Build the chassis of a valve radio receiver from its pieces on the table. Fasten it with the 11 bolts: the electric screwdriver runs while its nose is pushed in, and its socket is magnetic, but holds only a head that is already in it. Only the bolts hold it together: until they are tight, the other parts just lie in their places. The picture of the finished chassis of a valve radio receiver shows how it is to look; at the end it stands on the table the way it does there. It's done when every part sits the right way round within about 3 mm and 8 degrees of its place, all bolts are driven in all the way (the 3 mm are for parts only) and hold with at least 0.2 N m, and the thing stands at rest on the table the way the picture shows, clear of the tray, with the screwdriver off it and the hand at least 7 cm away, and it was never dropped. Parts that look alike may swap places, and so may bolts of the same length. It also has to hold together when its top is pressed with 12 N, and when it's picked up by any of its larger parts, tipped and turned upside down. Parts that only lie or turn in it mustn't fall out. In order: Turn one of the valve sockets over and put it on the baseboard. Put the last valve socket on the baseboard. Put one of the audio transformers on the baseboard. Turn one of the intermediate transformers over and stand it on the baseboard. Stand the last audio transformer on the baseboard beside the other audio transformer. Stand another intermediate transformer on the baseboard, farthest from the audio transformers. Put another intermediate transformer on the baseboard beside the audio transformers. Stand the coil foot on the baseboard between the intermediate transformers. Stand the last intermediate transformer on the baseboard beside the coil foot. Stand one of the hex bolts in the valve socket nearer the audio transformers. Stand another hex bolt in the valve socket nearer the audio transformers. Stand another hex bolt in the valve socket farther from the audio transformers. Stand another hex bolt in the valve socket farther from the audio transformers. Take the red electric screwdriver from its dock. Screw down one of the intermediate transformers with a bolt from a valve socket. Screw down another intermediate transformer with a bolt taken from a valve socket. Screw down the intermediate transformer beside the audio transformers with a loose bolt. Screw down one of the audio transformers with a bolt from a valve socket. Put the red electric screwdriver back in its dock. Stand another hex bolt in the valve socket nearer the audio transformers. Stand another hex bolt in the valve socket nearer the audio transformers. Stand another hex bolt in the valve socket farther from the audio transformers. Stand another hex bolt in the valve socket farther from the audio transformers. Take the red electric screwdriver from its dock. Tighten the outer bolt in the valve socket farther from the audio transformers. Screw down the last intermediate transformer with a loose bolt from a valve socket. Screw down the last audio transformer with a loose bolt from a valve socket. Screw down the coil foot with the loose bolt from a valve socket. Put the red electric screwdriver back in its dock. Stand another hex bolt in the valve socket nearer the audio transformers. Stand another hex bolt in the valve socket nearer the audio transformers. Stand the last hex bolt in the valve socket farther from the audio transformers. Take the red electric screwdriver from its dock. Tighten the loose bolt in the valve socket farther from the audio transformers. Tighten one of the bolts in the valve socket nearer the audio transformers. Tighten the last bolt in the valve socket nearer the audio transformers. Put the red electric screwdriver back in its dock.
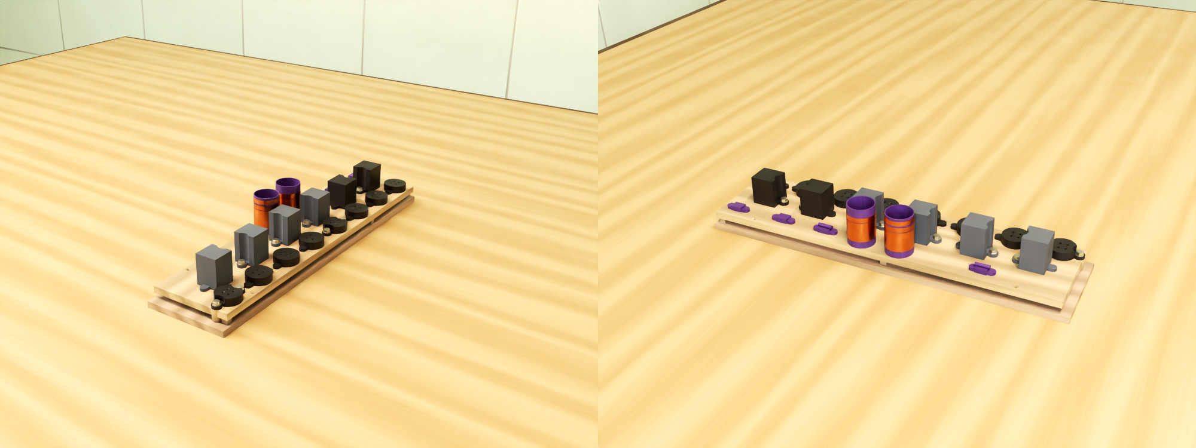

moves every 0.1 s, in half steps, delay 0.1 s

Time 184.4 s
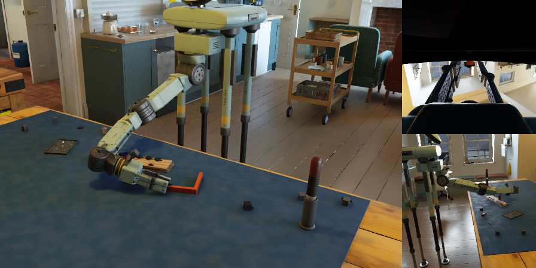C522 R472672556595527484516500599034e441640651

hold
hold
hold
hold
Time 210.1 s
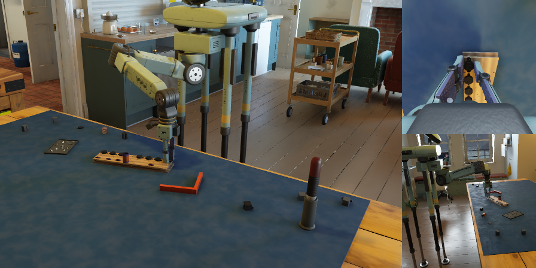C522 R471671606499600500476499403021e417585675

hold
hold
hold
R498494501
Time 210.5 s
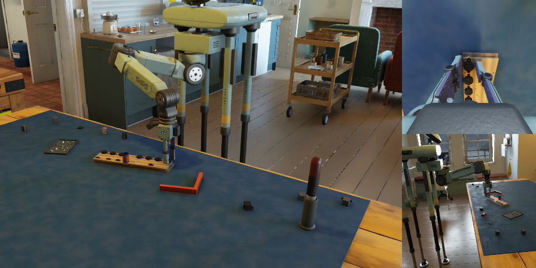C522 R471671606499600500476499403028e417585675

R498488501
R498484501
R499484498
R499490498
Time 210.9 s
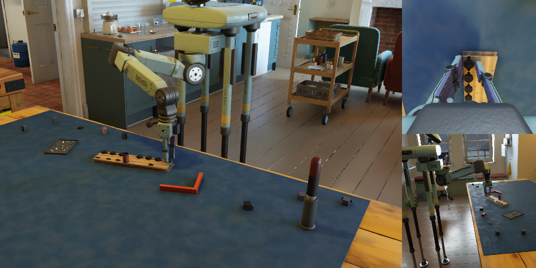C522 R471669606500600499476499403028e417584675

hold
hold
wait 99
R500488500
R500472500500500500509
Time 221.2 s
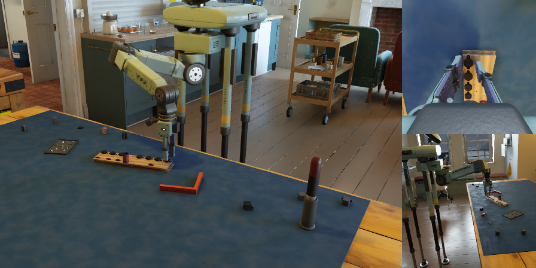C522 R471668606499600500476499403028e417584676

R490458507500490500500
R476450516500476500500
R454462535500456500500
R437484553500438500500
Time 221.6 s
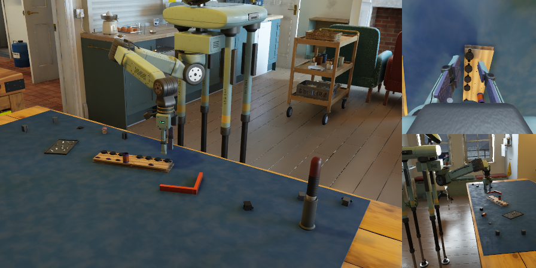C522 R468659608499600499484499401037e416580680

R428496564502428499500e455522587
R431498567502424499500
R428500566502422499500
R425502563500424500500
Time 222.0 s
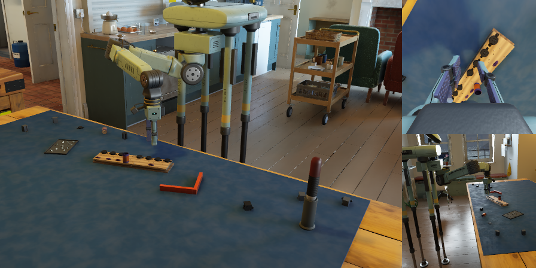C522 R452657622500600499541499409037e406584703

R420504566501422502500
R422502568502422501500
R422500566502424501500
R422500566502422499500
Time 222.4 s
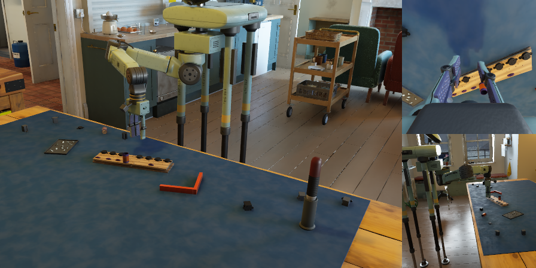C522 R435657637500600500585500447037e403589724

R424500565502422499500
R427500562500424500500
R426500565501422502500
R429500563501424502500e513528571
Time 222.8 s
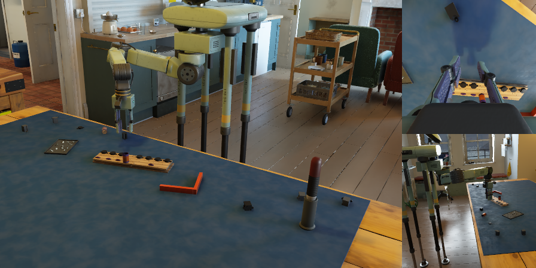C522 R420657650500600500600499495037e404594739

R428500566502422499500
R426500566502422499500
R422502566500422500500
R422504566501424502500
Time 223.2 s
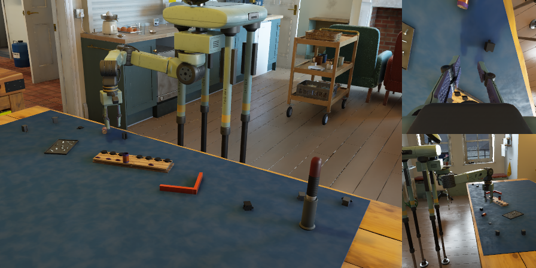C522 R404657664501600500586499551037e408599754

R422504566501424502500
R423502563500422500500
R424500565500422500500
R422500568501422502500
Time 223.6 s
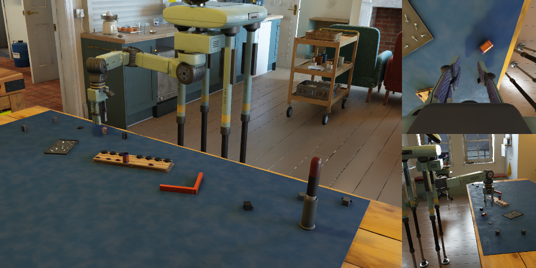C522 R387657678501600500544500590037e412603765

R419498571501422502500
R420498568501424502500
R427498562501428502500
R435500555502434501500
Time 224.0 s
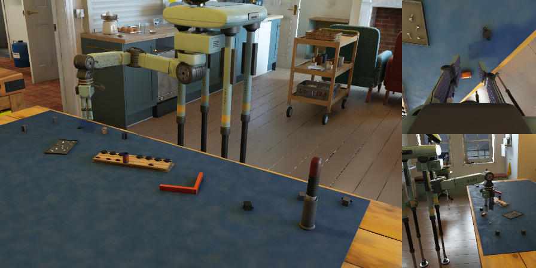C522 R370657693501600500488500599037e416605771

R450512540502448499500
R463528528500462500500
R479540515501480502500
R493544504501492502500
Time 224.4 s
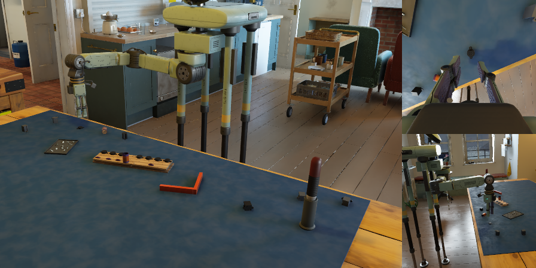C522 R358660703501600500450500587037e416607771

R498540501e501528502
R500536500
R500524500
hold
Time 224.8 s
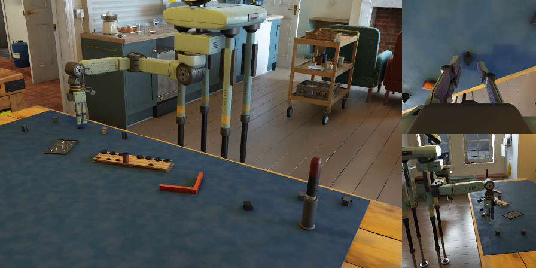C522 R357669704501600501447500585037e416612772

R500500500
hold
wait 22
R499506498
R499514496500498500500
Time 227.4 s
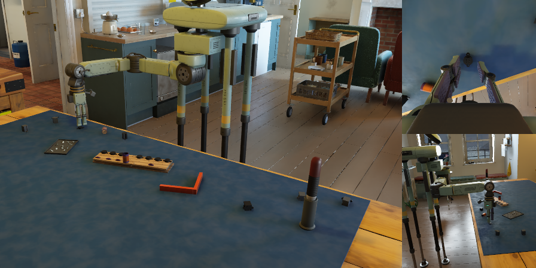C522 R357670704500600501447500585037e416613772

R499520496
R499520498
R499516498
hold
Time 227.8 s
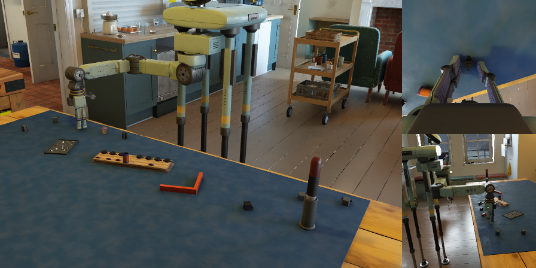C522 R357674703500600501447500585037e416614771

hold
R500500500500500500476
hold
hold
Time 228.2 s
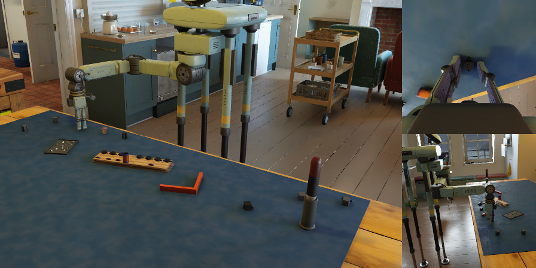C522 R357675703500600501447500585033e416615771

hold
hold
hold
hold
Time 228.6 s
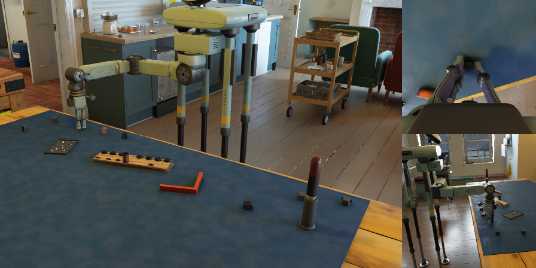C522 R357675703500600501447500585021e416615771

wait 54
R500492500
R500478500
R501460498
R504438493499500498500
